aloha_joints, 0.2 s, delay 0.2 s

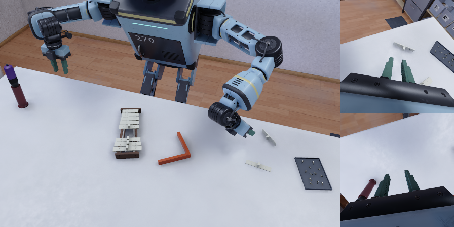R joints 97 66 -54 123 -90 107 53, 421 -330 173, 0 0 -100, 0 100 0, 40. L joints 127 60 -120 92 80 -110 -9, 416 520 68, -49 53 -69, 67 74 9, 22. Torso joints 363. Base. Camera 1373 517 965, -70 -25 -67, -33 94 0
[2.208, 1.042, -2.098, 1.601, 1.399, -1.914, -0.155, 0.20, 1.692, 1.157, -0.934, 2.140, -1.570, 1.873, 0.930, 0.37, 0.363, 0.000, 0.000, 0.000]

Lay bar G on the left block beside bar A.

[2.195, 1.087, -2.190, 1.553, 1.316, -1.891, -0.350, 0.20, 1.694, 1.157, -0.943, 2.138, -1.571, 1.869, 0.929, 0.37, 0.364, 0.000, 0.000, 0.000]
